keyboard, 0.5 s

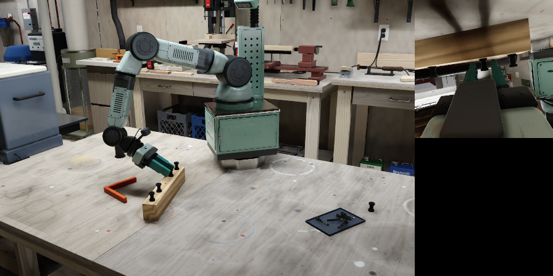R -156 547 1339, 83 53 -21, 23 2 97, 34. Camera 627, -1 31 95, 100 3 0

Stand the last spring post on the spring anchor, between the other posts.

> d6 r18 i1 q2 j1
